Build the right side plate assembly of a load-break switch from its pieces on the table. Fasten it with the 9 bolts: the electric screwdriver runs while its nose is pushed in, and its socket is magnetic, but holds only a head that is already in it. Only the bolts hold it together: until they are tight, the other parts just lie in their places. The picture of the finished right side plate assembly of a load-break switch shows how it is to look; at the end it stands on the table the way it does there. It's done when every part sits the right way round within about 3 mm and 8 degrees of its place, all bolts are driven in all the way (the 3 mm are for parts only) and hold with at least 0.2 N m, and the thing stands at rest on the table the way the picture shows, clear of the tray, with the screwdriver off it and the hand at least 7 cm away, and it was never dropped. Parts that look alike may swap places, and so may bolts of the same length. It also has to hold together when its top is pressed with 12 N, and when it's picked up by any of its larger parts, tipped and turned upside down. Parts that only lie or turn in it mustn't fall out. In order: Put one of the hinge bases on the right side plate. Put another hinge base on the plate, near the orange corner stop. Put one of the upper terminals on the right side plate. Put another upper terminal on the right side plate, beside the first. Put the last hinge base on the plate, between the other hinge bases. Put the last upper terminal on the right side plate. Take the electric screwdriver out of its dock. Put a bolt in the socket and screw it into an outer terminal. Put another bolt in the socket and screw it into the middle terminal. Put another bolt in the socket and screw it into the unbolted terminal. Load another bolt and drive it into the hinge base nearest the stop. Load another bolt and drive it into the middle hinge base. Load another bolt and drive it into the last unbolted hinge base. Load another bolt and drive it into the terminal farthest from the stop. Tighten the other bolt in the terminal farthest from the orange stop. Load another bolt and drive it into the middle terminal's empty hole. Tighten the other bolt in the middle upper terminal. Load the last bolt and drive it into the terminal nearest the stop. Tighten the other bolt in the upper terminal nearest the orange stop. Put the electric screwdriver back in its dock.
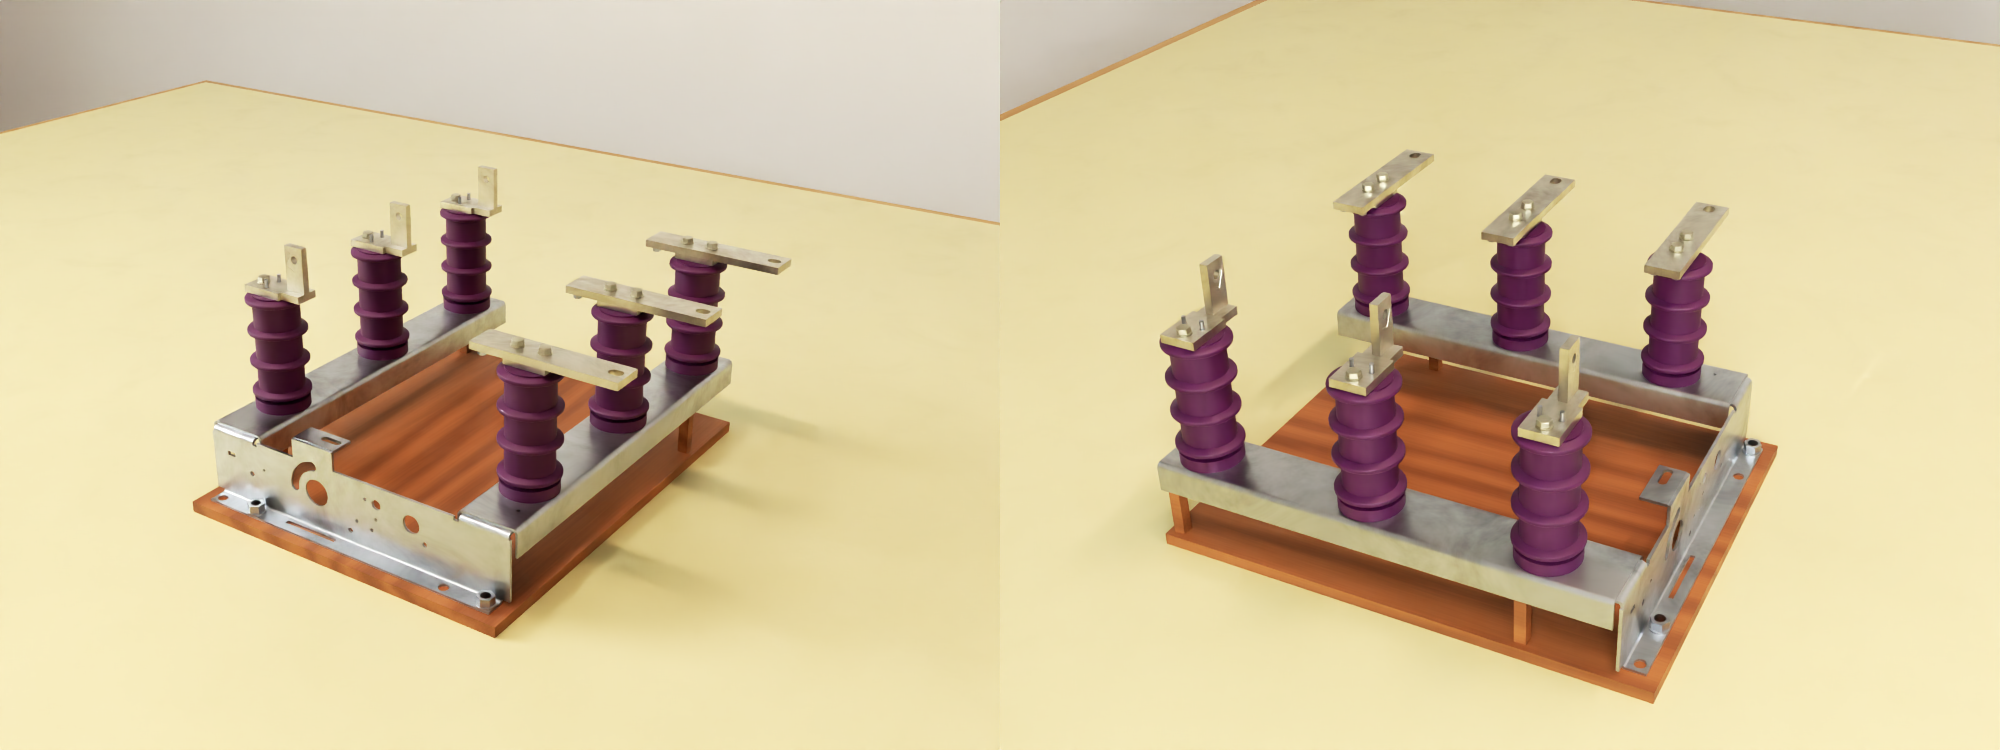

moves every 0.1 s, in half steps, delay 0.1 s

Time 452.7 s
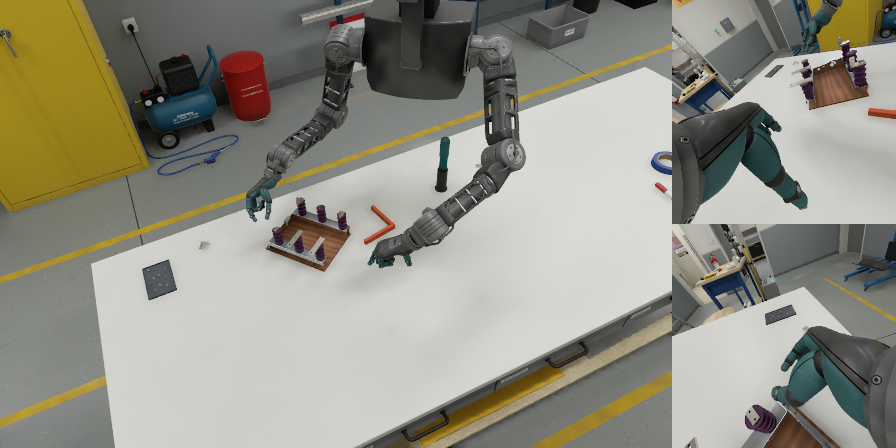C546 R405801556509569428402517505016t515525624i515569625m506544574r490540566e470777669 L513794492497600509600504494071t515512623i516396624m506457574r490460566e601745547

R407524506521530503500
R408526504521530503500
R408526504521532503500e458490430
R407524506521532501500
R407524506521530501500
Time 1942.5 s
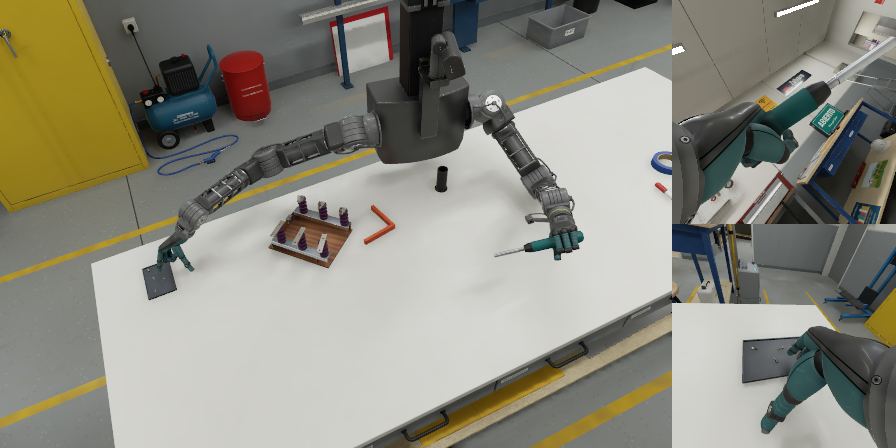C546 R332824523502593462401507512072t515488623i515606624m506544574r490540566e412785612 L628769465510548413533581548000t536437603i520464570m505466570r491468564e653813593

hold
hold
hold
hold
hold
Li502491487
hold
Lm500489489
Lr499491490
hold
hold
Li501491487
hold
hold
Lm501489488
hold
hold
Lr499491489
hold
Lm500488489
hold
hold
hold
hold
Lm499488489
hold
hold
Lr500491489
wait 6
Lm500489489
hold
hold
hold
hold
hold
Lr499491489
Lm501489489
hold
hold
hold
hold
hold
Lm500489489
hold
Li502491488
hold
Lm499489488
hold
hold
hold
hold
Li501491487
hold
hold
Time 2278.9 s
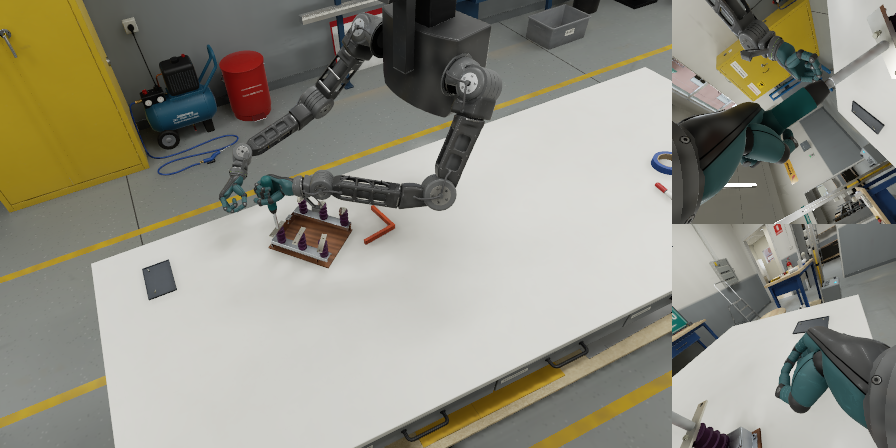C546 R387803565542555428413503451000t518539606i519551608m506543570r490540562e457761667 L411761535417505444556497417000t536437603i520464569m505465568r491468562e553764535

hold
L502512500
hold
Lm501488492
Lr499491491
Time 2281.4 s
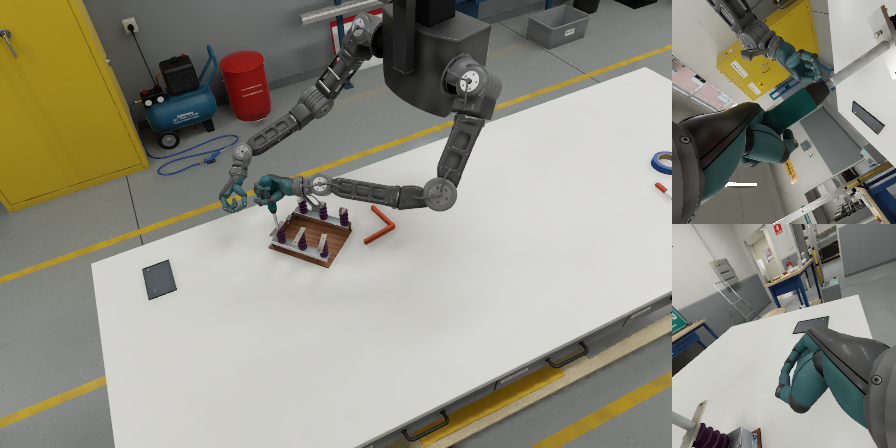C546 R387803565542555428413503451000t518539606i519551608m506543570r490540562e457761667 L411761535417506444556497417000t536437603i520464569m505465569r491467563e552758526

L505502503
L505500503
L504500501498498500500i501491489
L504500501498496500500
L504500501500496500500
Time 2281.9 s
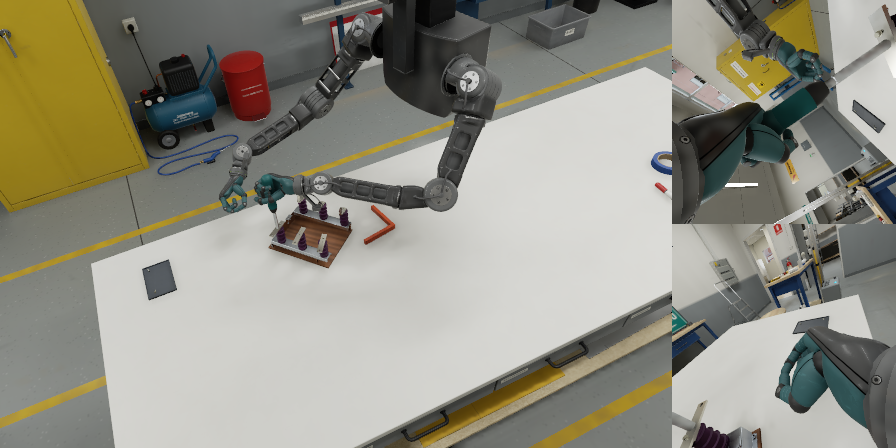C546 R387803565542555428413503451000t518539606i519551608m506543570r490540562e457761667 L411760535417505444556497417000t536437603i520464569m505465569r491468563e553758526

L504500499500496500500
L504500499500496500500
L502498501m500488491
L500496500i501492488
L500494500
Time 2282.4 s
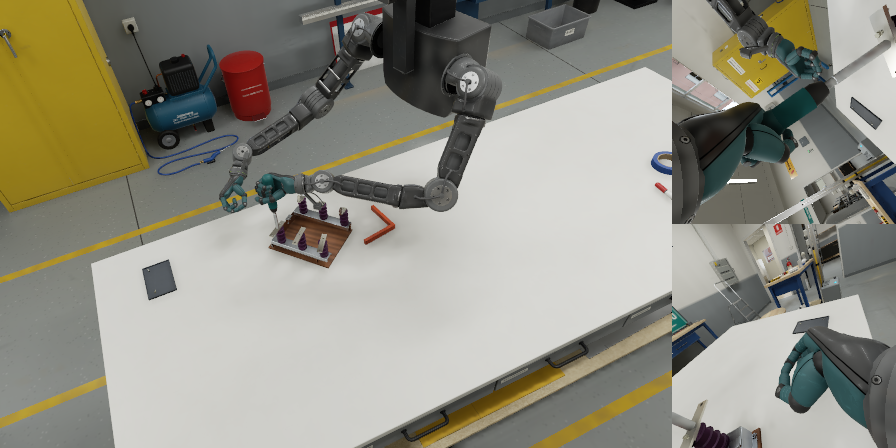C546 R387803565542555428413503451000t518539606i519551608m506543570r490540562e457761667 L412760535419504441559497419000t536437603i520464570m505465569r491468563e553760529

hold
L500492500
hold
hold
hold
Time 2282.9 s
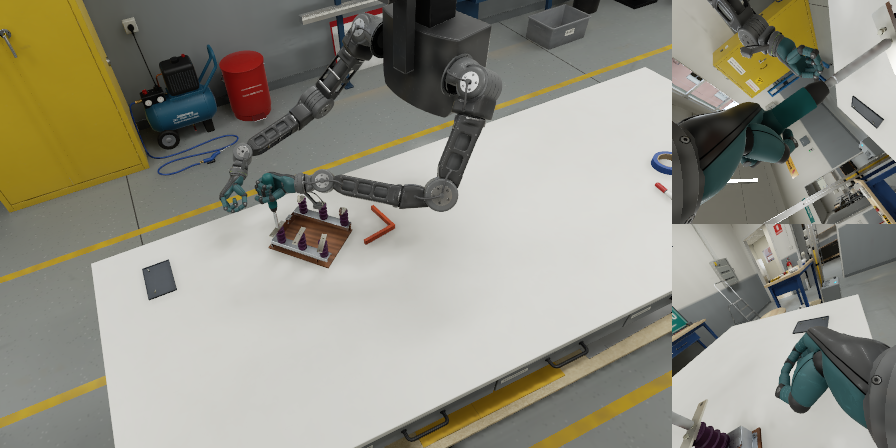C546 R387803565542555428413503451000t518539606i519551608m506543570r490540562e457761667 L412759535419503441559497419000t536437603i520464570m506465569r491468563e553760529

hold
hold
hold
Lr499492491
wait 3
L500498500i501492487
L500496500
hold
L498496500
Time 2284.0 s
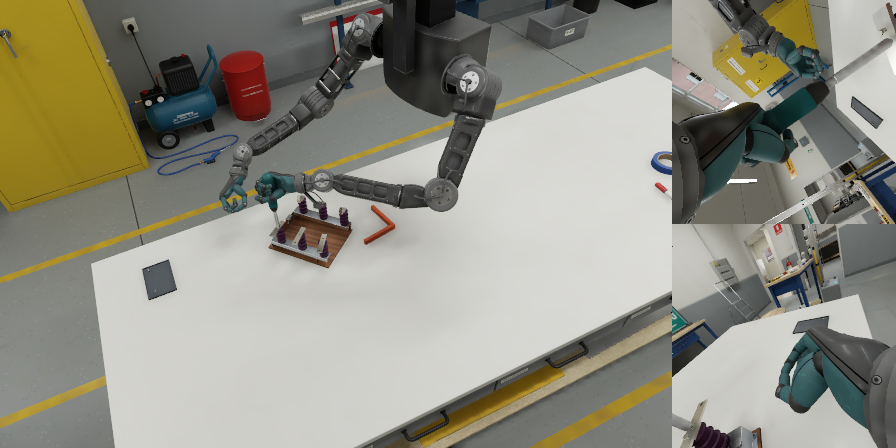C546 R387803565542555428413503451000t518539606i519551608m506543570r490540562e457761667 L412759535419504441559497419000t536437603i520464569m506465569r491468563e553760528

L498496500
L500496500
hold
hold
hold
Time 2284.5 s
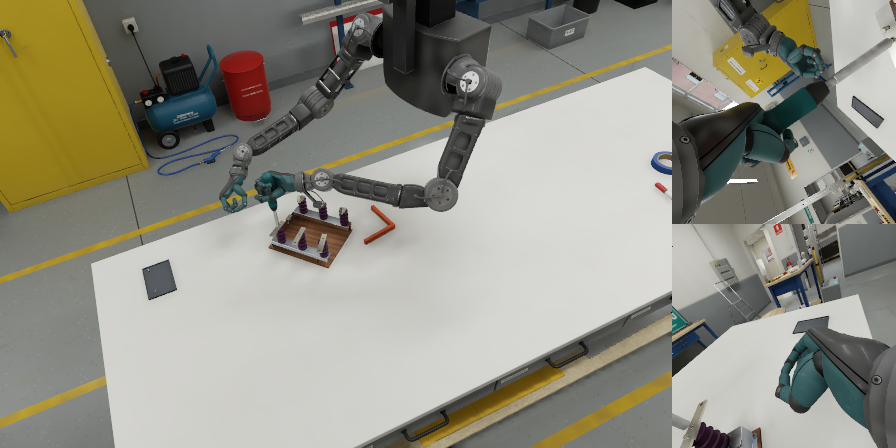C546 R387803565542555428413503451000t518539606i519551608m506543570r490540562e457761667 L412758535419504441559497419000t536437603i520464569m506465569r491468563e553760528

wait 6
L498496500
L498492500i502492488
L501488504
L503488512
L504490516
L504494516
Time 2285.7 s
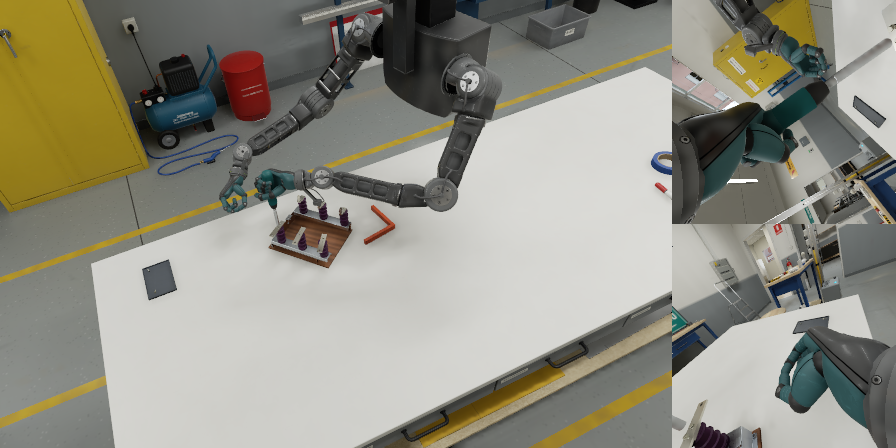C546 R387803565542555428413503451000t518539606i519551608m506543570r490540562e457761667 L412756536419504441559496419000t536437603i520464569m506465569r491468563e553759527

L502496510
hold
Li501492487
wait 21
Li501492487
hold
hold
hold
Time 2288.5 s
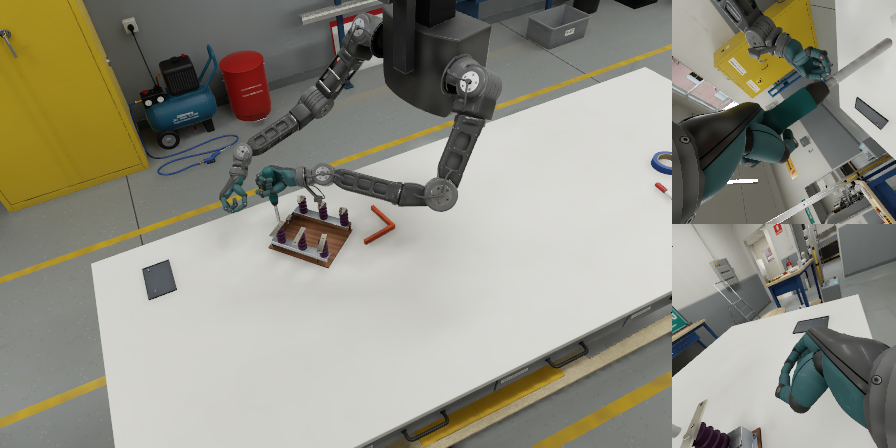C546 R387803565542555428413503451000t518539606i519551608m506543570r490540562e457761667 L413756538419504441559497419000t536437603i519464569m505465569r491468563e553760528

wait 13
Li500492488
hold
hold
hold
Li501492488
hold
hold
hold
hold
hold
hold
hold
L500502500
L500506500
L500510500i502492488
L500508500
L500506500
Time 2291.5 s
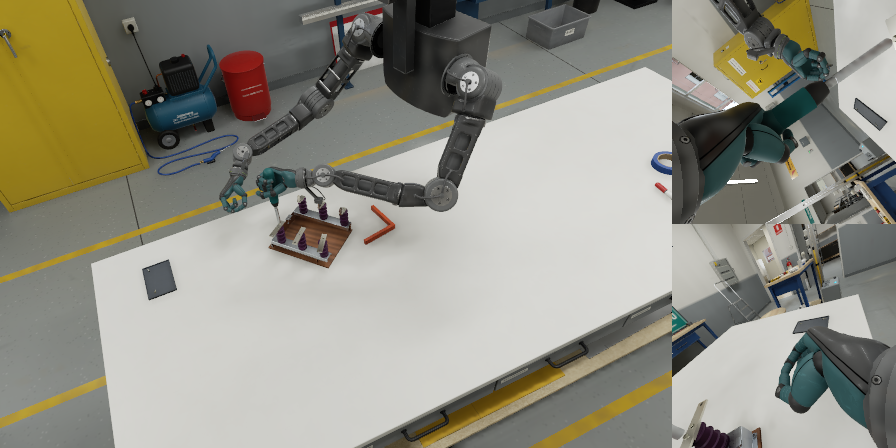C546 R387803565542555428413503451000t518539606i519551608m506543570r490540562e457761667 L413757538419504441559497419000t536437603i520464569m506465569r491468563e553760529

L498504500
L498504500
hold
L500502500
hold
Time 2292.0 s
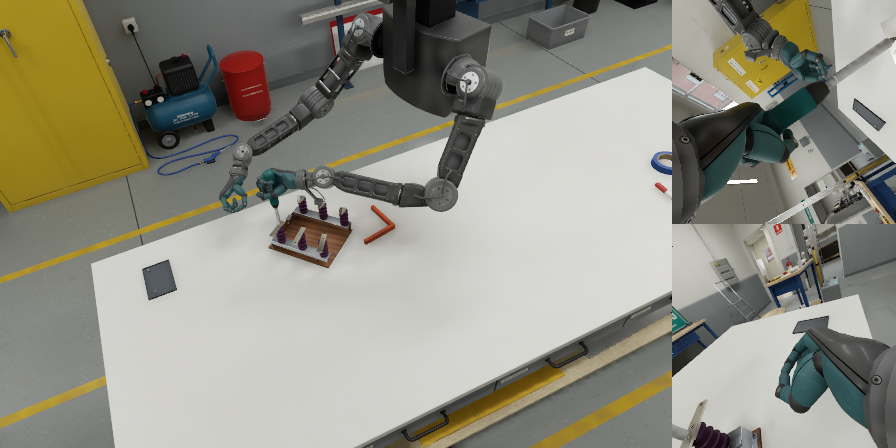C546 R387803565542555428413503451000t518539606i519551608m506543570r490540562e457761667 L413759538419504441559497419000t536437603i520464569m506465569r491468563e553761530

L500502500
Li501492488
L500498500
hold
hold
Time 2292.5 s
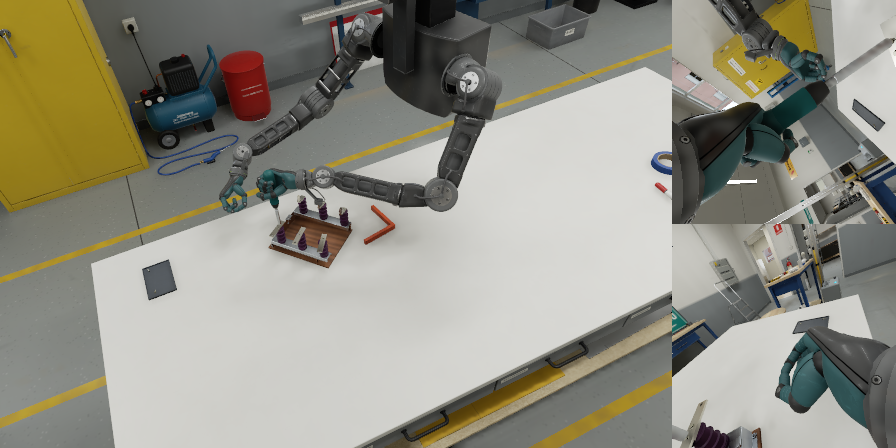C546 R387803565542555428413503451000t518539606i519551608m506543570r490540562e457761667 L413759538419504441559496419000t536437603i520464569m506465569r491468563e553761529

hold
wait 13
L500500500
hold
hold
hold
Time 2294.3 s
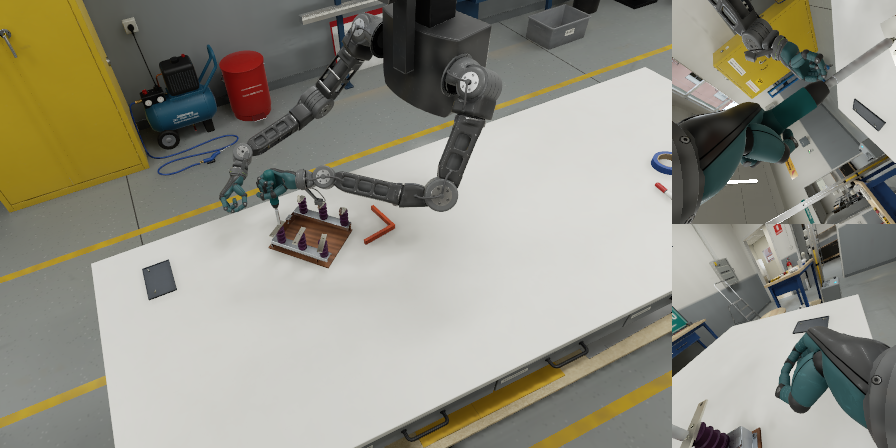C546 R387803565542555428413503451000t518539606i519551608m506543570r490540562e457761667 L413759538419504441559497419000t536437603i520464569m506465569r491468563e554761530

hold
hold
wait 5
Lm499488492
hold
Li500492488
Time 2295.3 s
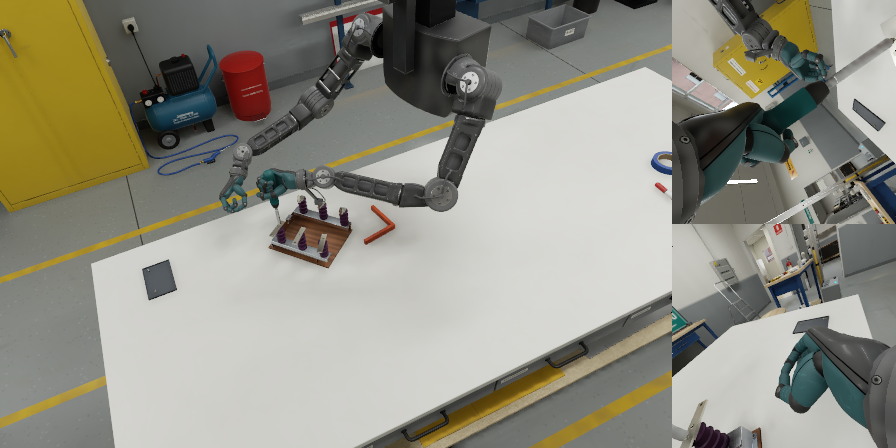C546 R387803565542555428413503451000t518539606i519551608m506543570r490540562e457761667 L413759538419504441559497419000t536437603i520464569m505465569r491468563e554761530

hold
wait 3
Li501492487
Lm500489491
Lr500492490
hold
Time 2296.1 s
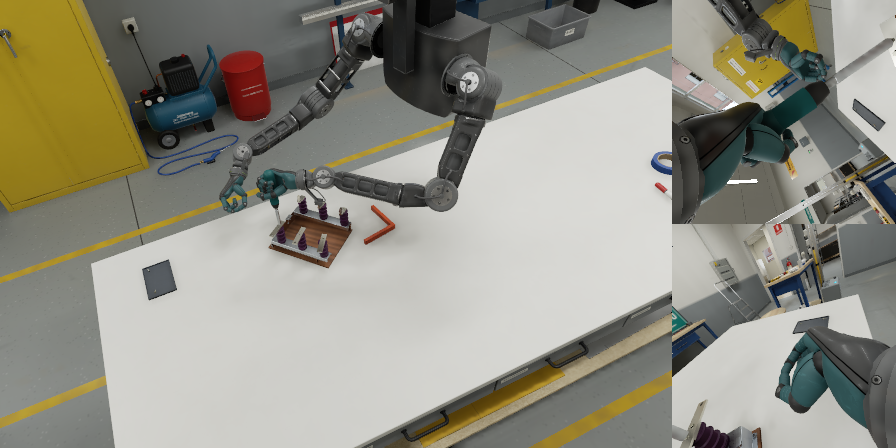C546 R387803565542555428413503451000t518539606i519551608m506543570r490540562e457761667 L413759538419504441559497419000t535437603i519464569m505465569r491468563e554761530

hold
Li502492488m500488491
L500504500
L500510498
L500514498
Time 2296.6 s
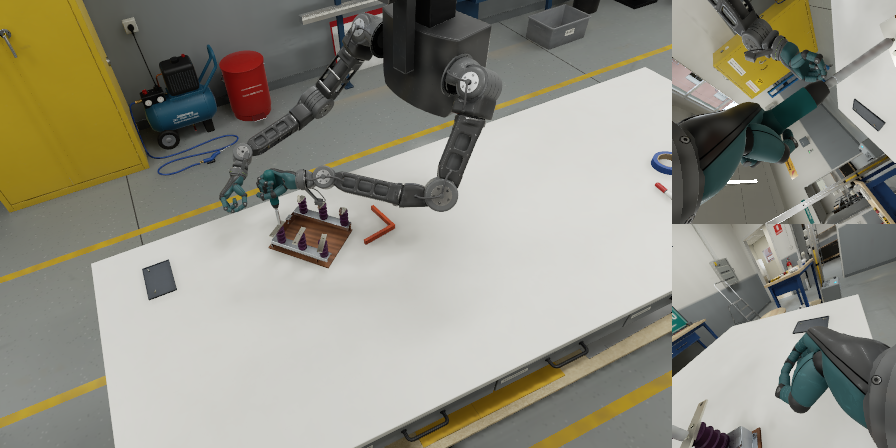C546 R387803565542555428413503451000t518539606i519551608m506543570r490540562e457761667 L413759538419504441559496419000t536437603i520464569m505465568r491468563e554761530

L499514496
L501512498i501492488
L502512500
hold
L502512501
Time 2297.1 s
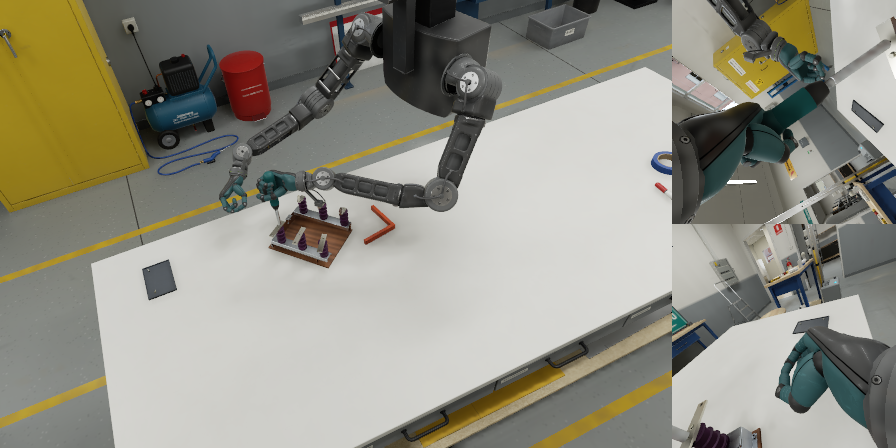C546 R387803565542555428413503451000t518539606i519551608m506543570r490540562e457761667 L413760538419505441558497419000t536437603i520464569m505465568r491468563e554761530

L500512502
hold
L498512500
L498512499
hold
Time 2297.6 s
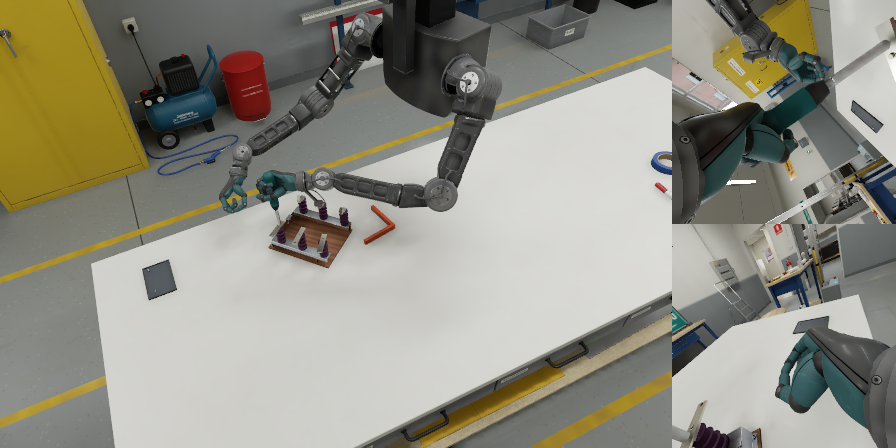C546 R387803565542555428413503451000t518539606i519551608m506543570r490540562e457761667 L412761538419505441558497419000t536437603i520464569m505465568r491468563e553761530

L501512498m501488492r499492491
hold
L503510497
L504510499
hold
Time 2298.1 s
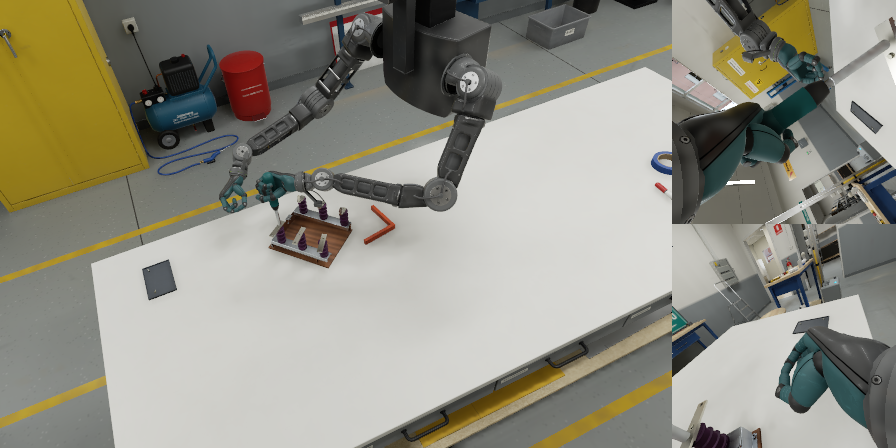C546 R387803565542555428413503451000t518539606i519551608m506543570r490540562e457761667 L412761538419506442558497419000t536437603i520464569m506465569r491468563e553761529

L502512501
L502512501m500488491
L502512501
L500512502
Lm499488492
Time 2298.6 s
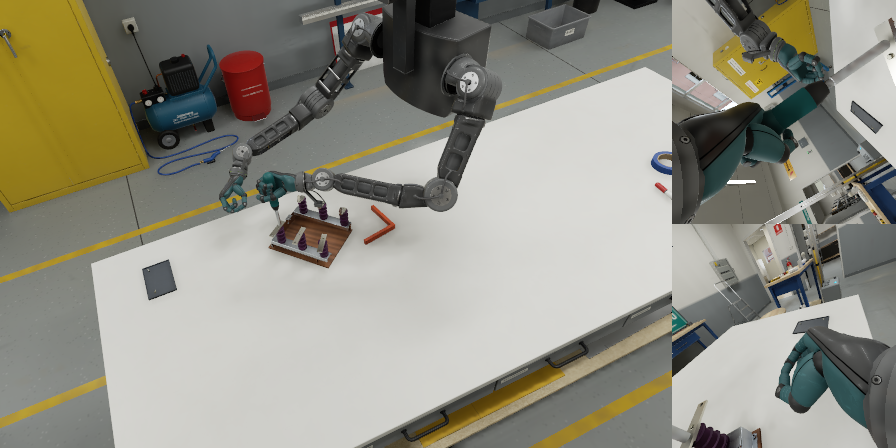C546 R387803565542555428413503451000t518539606i519551608m506543570r490540562e457761667 L412761538419506441558497419000t536437603i520464569m506465569r491468563e553761530

L500512500
hold
L501512498
hold
Lr500492490
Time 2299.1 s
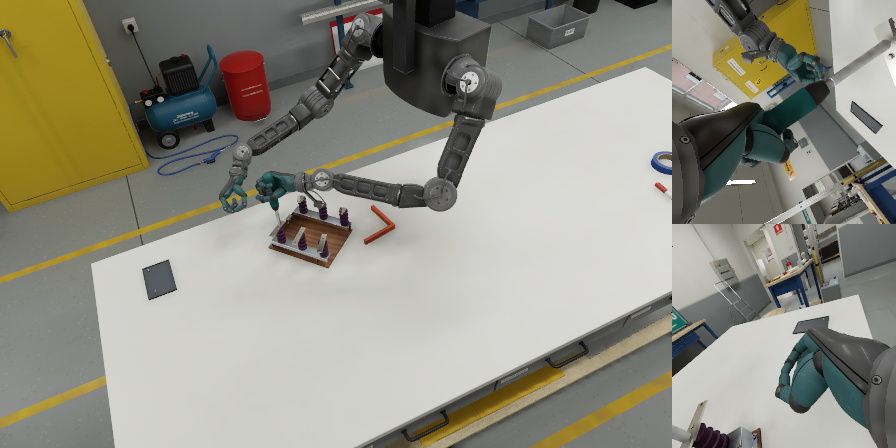C546 R387803565542555428413503451000t518539606i519551608m506543570r490540562e457761667 L412761538419506442558497419000t536437603i520464569m505465569r491468563e553761530

L504512499
hold
Lm500488491
L502512501
hold
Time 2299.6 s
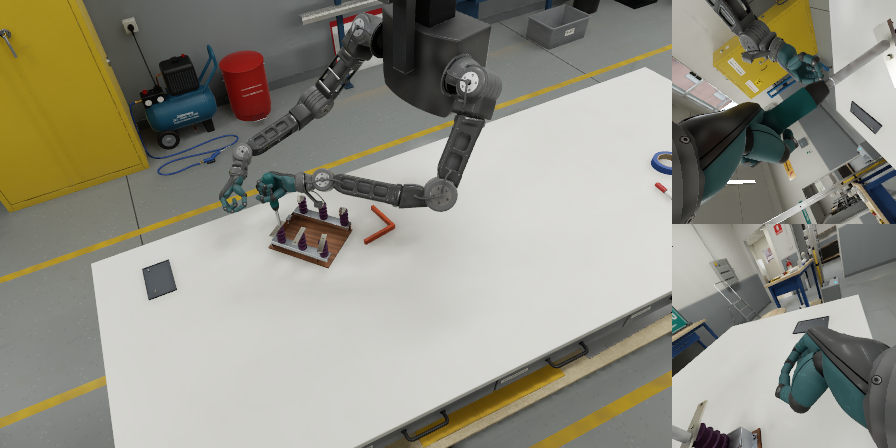C546 R387803565542555428413503451000t518539606i519551608m506543570r490540562e457761667 L412761538419506441558497419000t536437603i520464569m505465569r491468563e553761530

hold
Lm501488491
L502512500
hold
Li501491489
hold
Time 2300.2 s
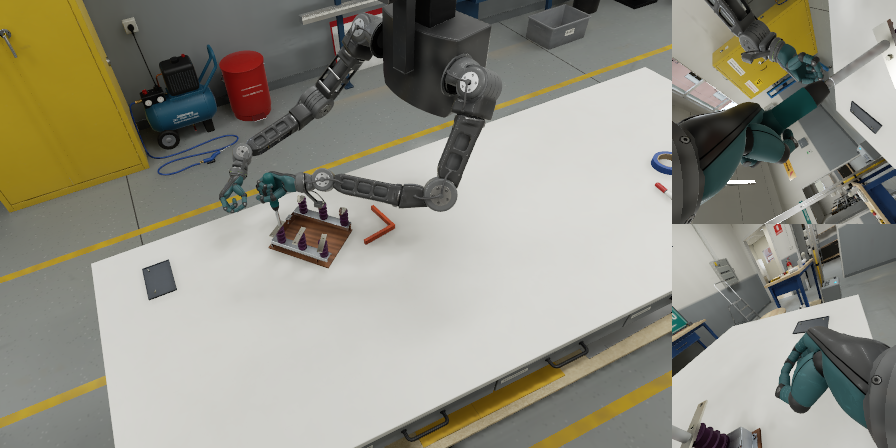C546 R387803565542555428413503451000t518539606i519551608m506543570r490540562e457761667 L412761538419506441558497419000t536437603i520464569m506465568r491468563e553761530

hold
Lm500488492
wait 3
L502514500
hold
L502512500m499488491
hold
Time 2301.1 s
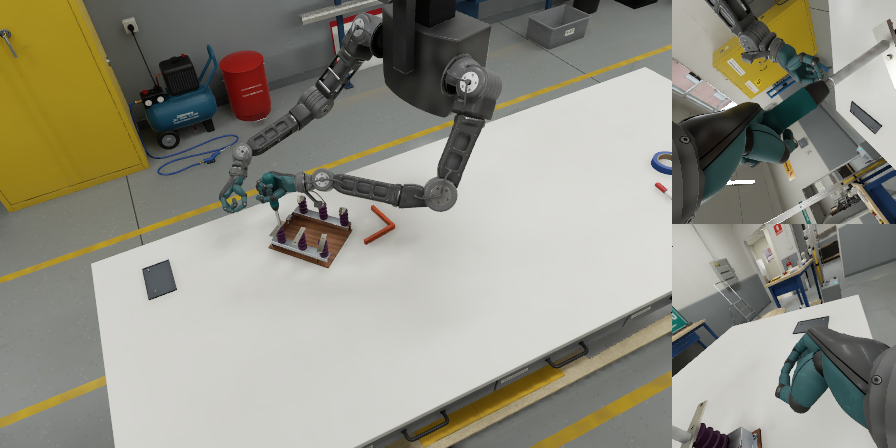C546 R387803565542555428413503451000t518539606i519551608m506543570r490540562e457761667 L412762538419506442558497419000t536437603i520464569m506465569r491468563e553761530

hold
Li502492488
hold
hold
Lm500488491
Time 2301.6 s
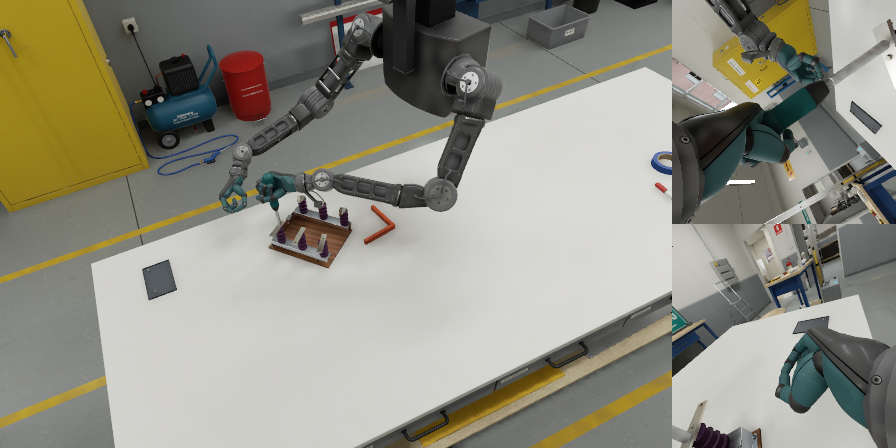C546 R387803565542555428413503451000t518539606i519551608m506543570r490540562e457761667 L412762538419506442558497419000t536437603i520464569m505465569r491468563e553761530

Lr499492491
hold
hold
Le502500500
hold
Lm501488491
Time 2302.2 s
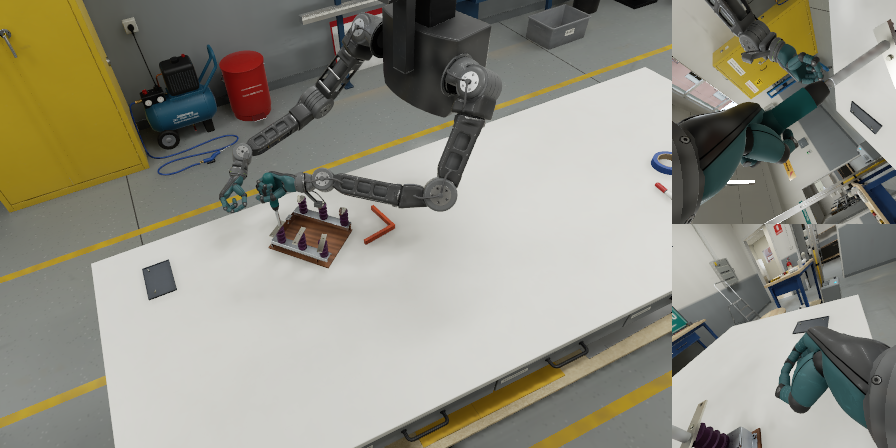C546 R387803565542555428413503451000t518539606i519551608m506543570r490540562e457761667 L412761538419506442558497419000t536437603i520464569m505465569r491468563e553760529

hold
hold
L504510501r500492490
L504506501
L504502501
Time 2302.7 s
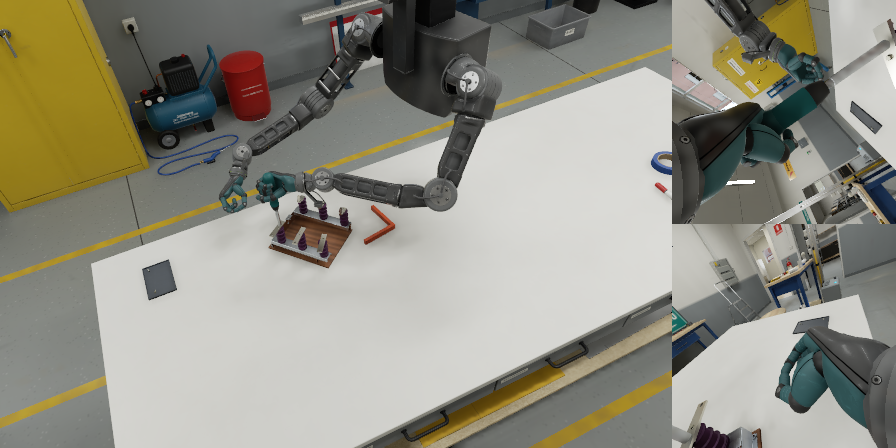C546 R387803565542555428413503451000t518539606i519551608m506543570r490540562e457761667 L412761538419506442558497419000t536437603i520464569m506465569r491468563e553760528

L504500501
L504502501499498502500i501492488e504508507
L504502501499496502500m499488491
L504502501500494500500
L504502499500494500500
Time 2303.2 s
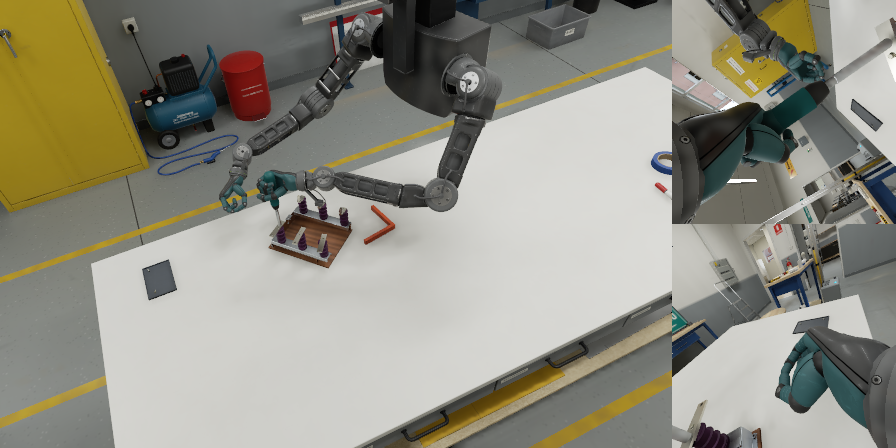C546 R387803565542555428413503451000t518539606i519551608m506543570r490540562e457761667 L413760538420504440560497420000t536437603i520464569m505465569r491468563e554760528

L502500500
L502498501500498500500
L502496501
L500496500
L500494500
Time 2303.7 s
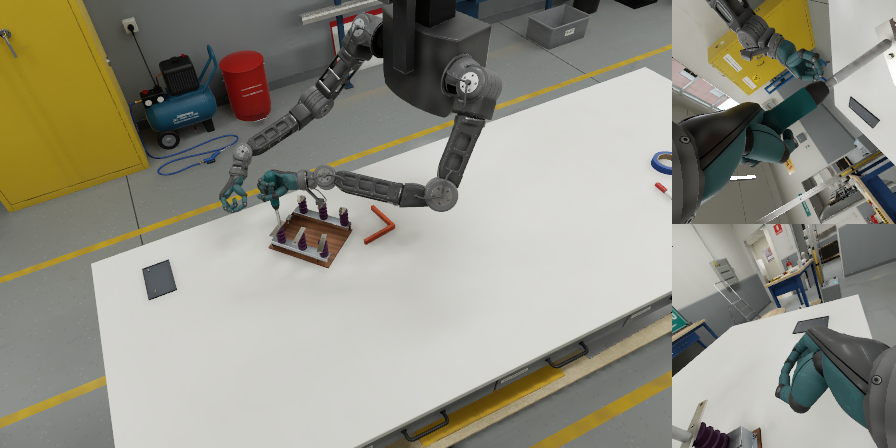C546 R387803565542555428413503451000t518539606i519551608m506543570r490540562e457761667 L414760538422504438562496422000t536437603i520464569m505465569r491468563e554762531

hold
Lr499491491
L498494500
hold
hold
